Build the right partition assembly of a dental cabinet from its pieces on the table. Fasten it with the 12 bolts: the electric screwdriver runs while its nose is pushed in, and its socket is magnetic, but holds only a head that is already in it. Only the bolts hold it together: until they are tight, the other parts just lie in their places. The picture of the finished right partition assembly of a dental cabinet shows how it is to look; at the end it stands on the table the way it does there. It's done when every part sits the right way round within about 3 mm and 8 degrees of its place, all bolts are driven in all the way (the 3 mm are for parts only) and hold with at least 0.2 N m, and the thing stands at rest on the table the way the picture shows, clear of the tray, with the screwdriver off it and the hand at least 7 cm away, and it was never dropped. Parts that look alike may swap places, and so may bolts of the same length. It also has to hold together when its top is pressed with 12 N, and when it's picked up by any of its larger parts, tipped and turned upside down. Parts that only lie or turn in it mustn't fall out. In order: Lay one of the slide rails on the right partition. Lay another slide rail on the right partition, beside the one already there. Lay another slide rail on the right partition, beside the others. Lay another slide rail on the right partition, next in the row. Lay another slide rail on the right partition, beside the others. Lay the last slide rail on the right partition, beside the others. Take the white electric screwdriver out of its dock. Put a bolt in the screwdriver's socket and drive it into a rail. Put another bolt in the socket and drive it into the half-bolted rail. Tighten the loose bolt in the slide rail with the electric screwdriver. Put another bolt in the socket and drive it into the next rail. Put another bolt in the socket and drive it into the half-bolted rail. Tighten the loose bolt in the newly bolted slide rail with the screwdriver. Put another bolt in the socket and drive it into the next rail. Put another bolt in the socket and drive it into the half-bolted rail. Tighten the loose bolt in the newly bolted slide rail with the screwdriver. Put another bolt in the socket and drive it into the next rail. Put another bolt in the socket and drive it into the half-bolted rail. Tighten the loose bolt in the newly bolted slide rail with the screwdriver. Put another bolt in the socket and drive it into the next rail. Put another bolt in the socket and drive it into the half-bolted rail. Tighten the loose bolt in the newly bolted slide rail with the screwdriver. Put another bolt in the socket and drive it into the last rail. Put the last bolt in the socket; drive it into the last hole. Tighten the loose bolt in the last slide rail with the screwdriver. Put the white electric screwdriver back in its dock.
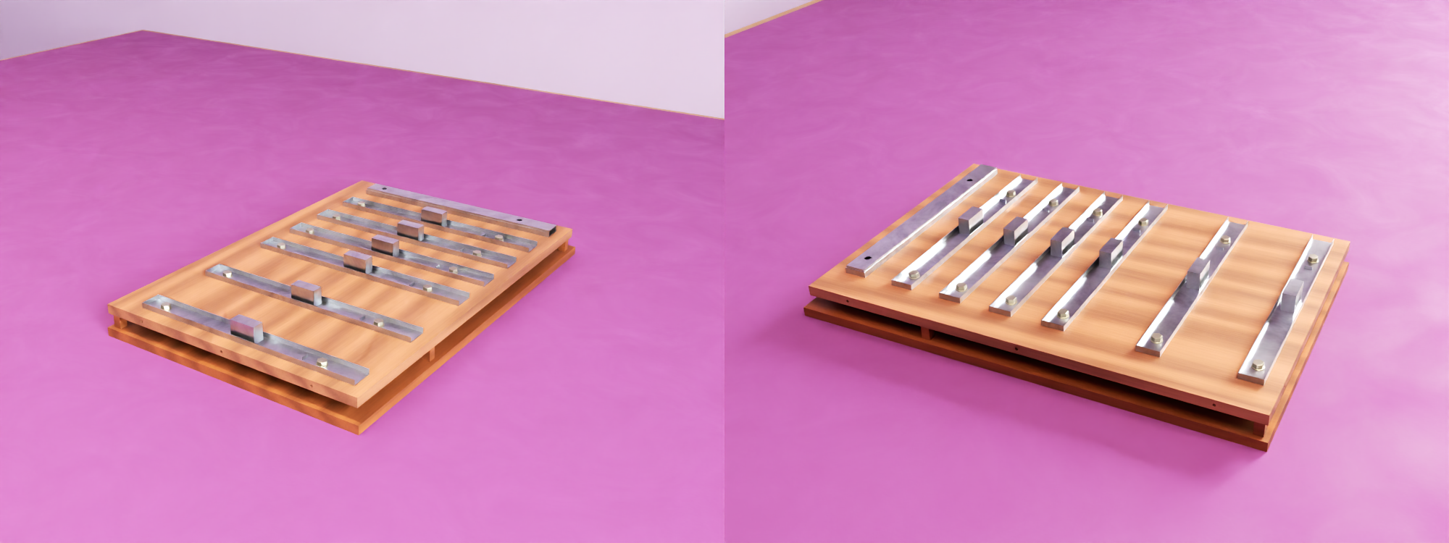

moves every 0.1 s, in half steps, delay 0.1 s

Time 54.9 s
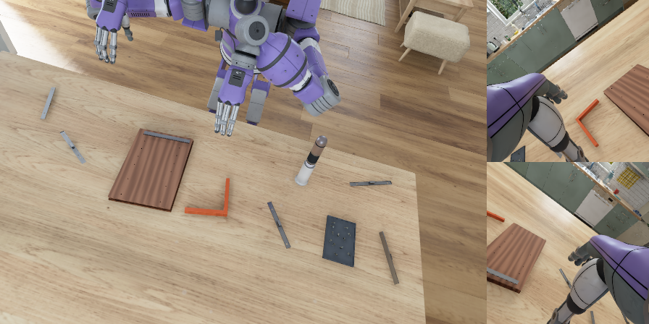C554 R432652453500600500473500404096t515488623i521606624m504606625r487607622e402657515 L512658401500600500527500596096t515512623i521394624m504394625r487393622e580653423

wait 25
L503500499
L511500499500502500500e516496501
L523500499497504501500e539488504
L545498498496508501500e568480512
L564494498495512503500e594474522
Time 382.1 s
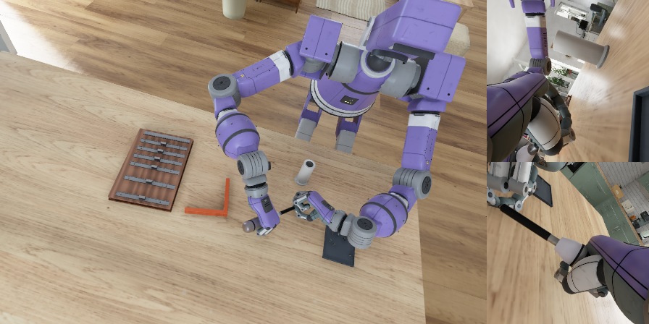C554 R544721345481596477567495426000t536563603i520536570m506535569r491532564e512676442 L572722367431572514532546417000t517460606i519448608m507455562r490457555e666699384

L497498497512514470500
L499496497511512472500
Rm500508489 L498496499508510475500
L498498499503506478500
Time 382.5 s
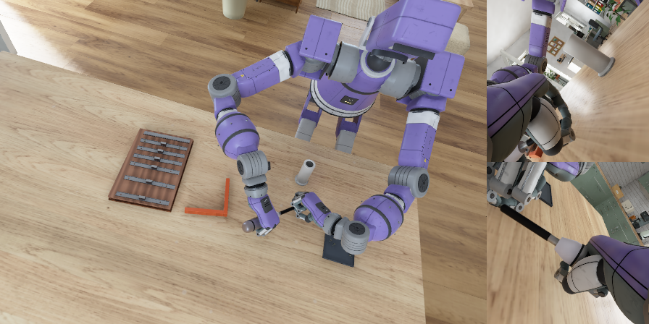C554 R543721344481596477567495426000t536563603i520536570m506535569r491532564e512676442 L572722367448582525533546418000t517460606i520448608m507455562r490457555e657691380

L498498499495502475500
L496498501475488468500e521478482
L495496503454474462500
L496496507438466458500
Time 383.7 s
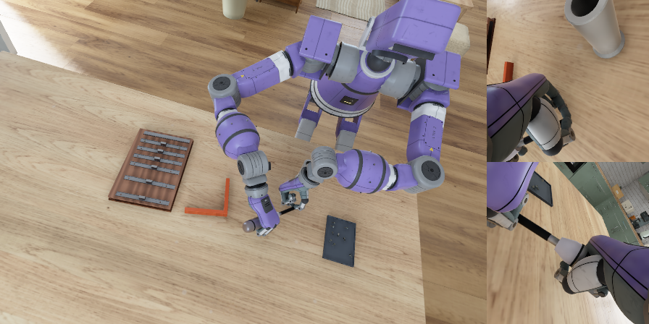C554 R544721345481595477567495426000t536563603i520536570m505535569r491532564e511676442 L573722365515584447567452444000t517460606i520448608m507455562r490457555e653673373

hold
L502502501503502503500t501491494i501508495
Rm500508489 L504502501507504504500t501493495i501506496
L506502502507504504500t501494496i500505497
L505502504t502495497i499504497
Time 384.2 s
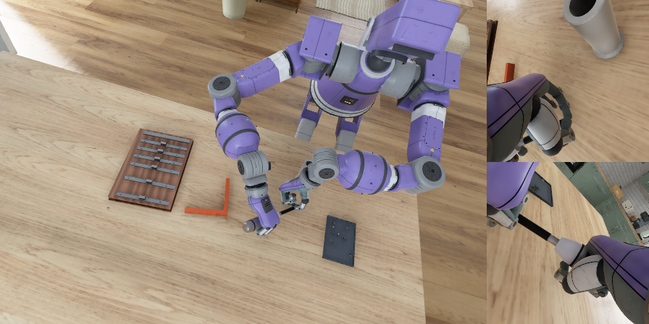C554 R543721344481595477567495426000t536563603i520536570m505535569r491532564e511676442 L574722366512586450567456441000t516460605i520449607m507455562r490457555e655674373

Rm501508490 L506504506503502503500t502497498
Rr500510489 L510506508507504504500
L515508507520514517500t501497499m500500501r500500501
L517506506535526535500i500503499
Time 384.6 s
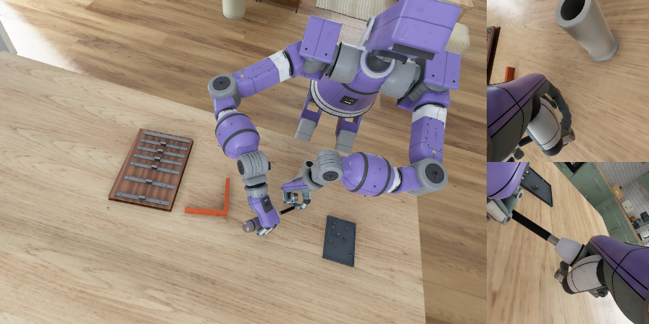C554 R544721345481595477567495426000t536563603i520536570m506535569r491532564e511676442 L575723367507588453567461437000t517460605i520449607m507455562r490457555e660677373

L520506504545532549500m500500502r500500502
Rm500508489 L516506501548534558500
L511504499537526548500i500503498m500500502r500501501
Rr499509489 L504502499517512525500r500501501
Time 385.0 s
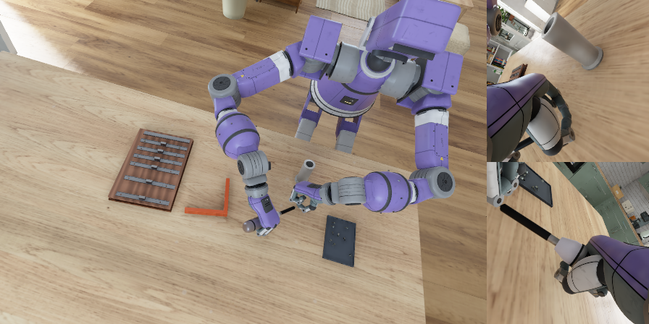C554 R544721345481595477567495426000t536563603i520536570m506535569r491532565e511676442 L577725369467593485556507417000t517460606i520449608m507455564r490457557e673689377

hold
hold
hold
L500500500
hold
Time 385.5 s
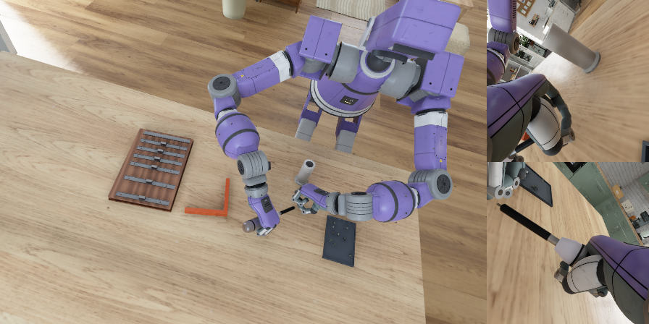C554 R544721345481596477567495426000t536563603i520536570m506535569r491532564e511676442 L577725369461591490552514416000t517460606i520449608m507455565r490458558e673690377

Rr499509488
Ri501510488 Lr500500501
Rm499508489
hold
Lm500501501
Rm500508489
hold
hold
hold
Ri502510487
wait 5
Rm501508489
hold
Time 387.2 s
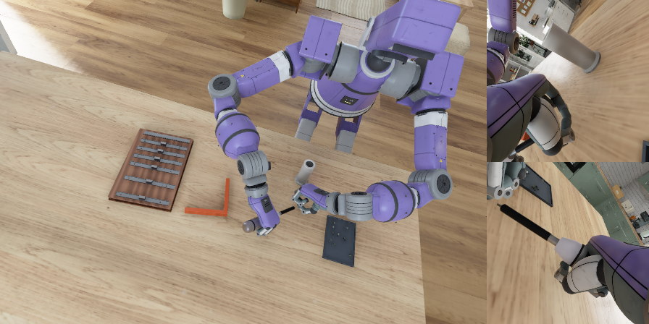C554 R544721345481596477567495426000t536563603i520536570m506535569r491532564e511676442 L577725369461591490552514416000t517460606i520449608m507456566r490458559e673690377

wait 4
Rm500508489
hold
hold
Le501492496
Le504476489
Le508462482
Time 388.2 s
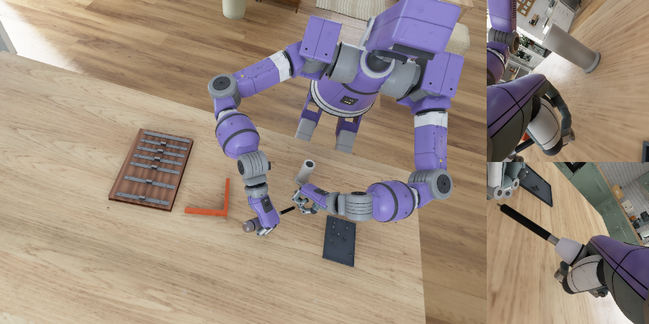C554 R544721345481595477567495426000t536563603i520536570m506535569r491532564e512676442 L577725370461591491552514416000t517460606i520449608m507456566r490458559e674688376

Le507458479
Le504456480
Ri501510487 Le503462484
Rm499508488
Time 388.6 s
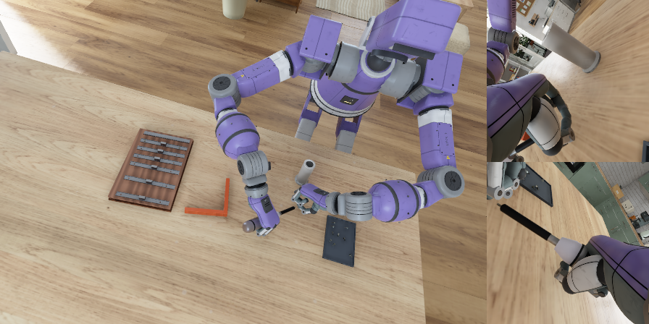C554 R544721345481595477567495426000t536563603i520536570m506535569r491532564e512676442 L577725369461591490553514416000t517460606i520449608m507456566r490458559e675679372

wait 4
Rm500508489
hold
Ri502510487
hold
hold
Rm501508489
hold
hold
hold
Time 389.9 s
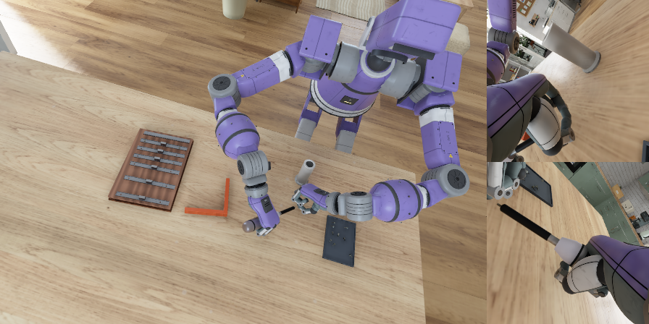C554 R544721345481596477567495426000t536563603i520536570m506535569r491532564e512676442 L577725369461591490552514416000t517460606i520449608m507456566r490458559e676678372

Rm500508489
R498498499 L503496499501496498500
R494496498 L507490498501490498500i500502498
R484488499499502502500 L514482496501478498500t501499499i500499499m500500502r500501502
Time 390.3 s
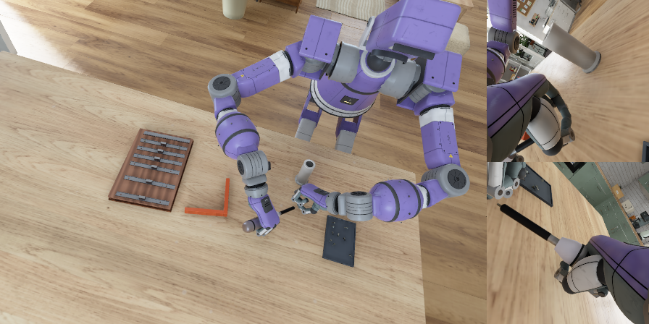C554 R543721344481595477567495426000t536563603i520536570m506535569r491532564e511676442 L577724369462592490554514417000t517460606i520449608m507456566r490458559e677678372

R472478501497504503500 L521474494501466496500t501503500i499495500r500501505
R460470512496508507500 L525468494504458495500t501505501i499492501m500500507r500502507
R450464524494510511500 L528466492506452496500t500505501e550458495
R438456536491514516500 L530470491506448496500
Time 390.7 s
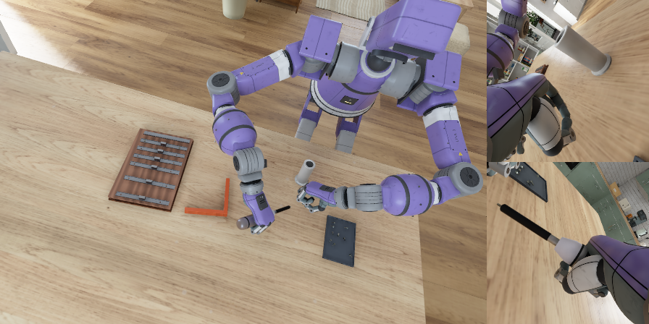C554 R535715346475594475563496423000t536563603i520536570m506535569r491532564e509673447 L583718367470593481578513438000t518463606i519443608m507457572r490460565e687671371

R432454547490518518500e473464563 L532478492506448496500m500500502
R431456551489518520500 L532488494506448496500
R429462550491518520500 L530494491508448496500
R429466555491520520500 L528498490508448496500
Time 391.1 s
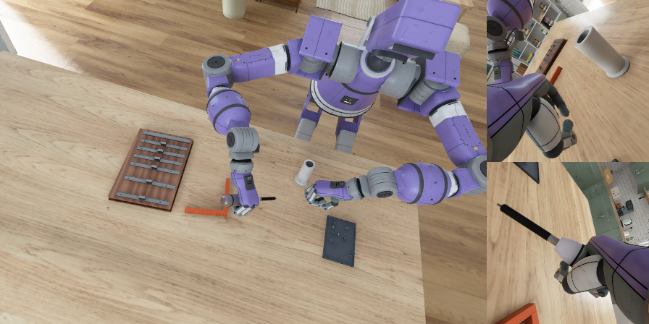C554 R521707355460587472555498416000t536563603i520536570m506535569r491532564e504666461 L589715365480595475594512468001t517465606i518441608m507457574r490460566e695666372

R431466555492520523500 L529498489508448496500
R433466558492520525500 L530498487509446499500
R433468558494522525500m499508489 L528500486509446499500
R434470558494522525500 L530500487509448499500
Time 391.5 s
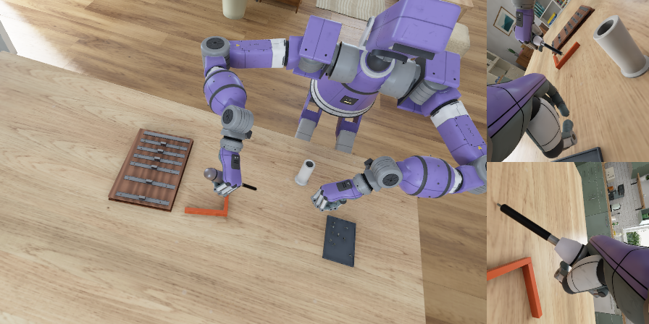C554 R505700367442577474542500409000t536563603i520536570m506535569r491532564e502659474 L596714363491597476599511507001t517465606i518441608m507457574r490460566e699669374

R434470560495524528500 L532498487508448501500
R438472562497524528500 L532498487506450500500e505508504
R438474562497524528500m500508489 L530500487506448500500
R434474560499524529500 L530502487508448503500
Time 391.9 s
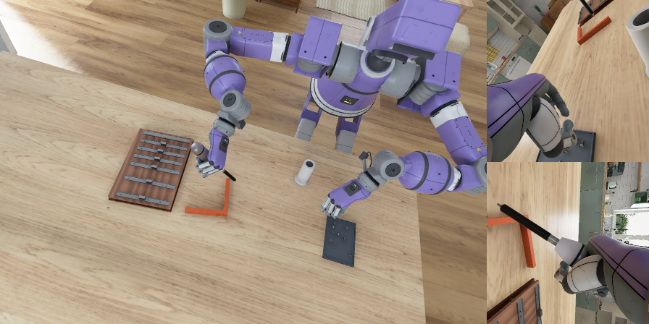C554 R490693381423562483524503403000t536563603i520536570m505535569r491532564e503652486 L603714360500598480589509545001t517465606i518441608m507457574r490460566e700671375

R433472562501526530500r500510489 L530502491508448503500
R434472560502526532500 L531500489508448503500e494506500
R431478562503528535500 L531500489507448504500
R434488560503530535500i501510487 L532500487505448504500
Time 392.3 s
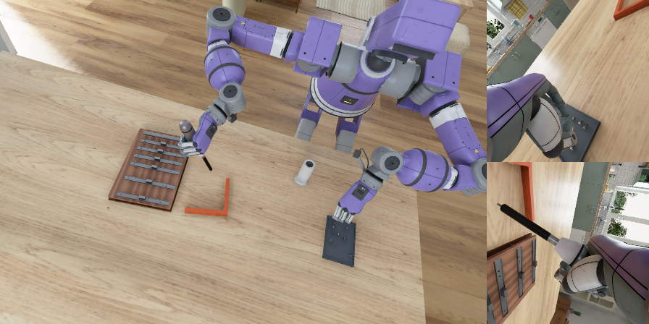C554 R475686395409542498505507400000t536563603i520536570m505535569r491532564e505647492 L610714358504599486565508576001t517465606i518441608m507457574r490460566e700674376

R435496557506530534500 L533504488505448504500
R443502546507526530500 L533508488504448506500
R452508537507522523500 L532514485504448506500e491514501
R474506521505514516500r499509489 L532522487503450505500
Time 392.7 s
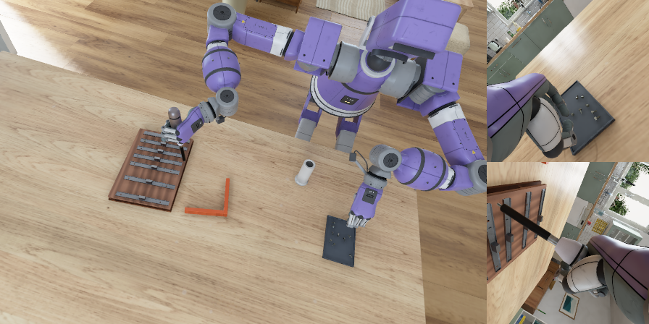C554 R461685407404519518483509402000t536563603i520536570m505535569r491532564e504647491 L617716355504600492531507595001t517465606i518441608m507457574r490460566e698677376

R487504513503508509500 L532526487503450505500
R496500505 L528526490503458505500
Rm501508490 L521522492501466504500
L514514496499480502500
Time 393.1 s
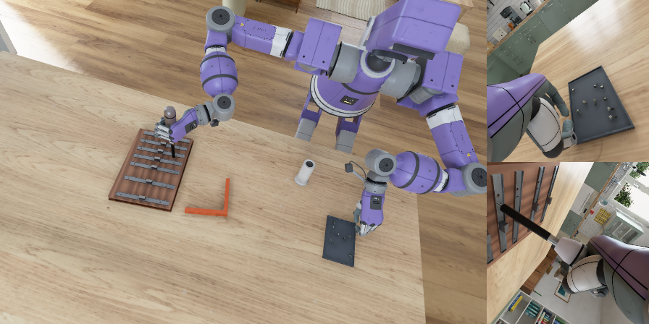C554 R459686409404512524478509403000t536563603i520536570m505535569r491532564e504648490 L623721353502600495497505600001t517465606i518441608m507457574r490460566e697682378

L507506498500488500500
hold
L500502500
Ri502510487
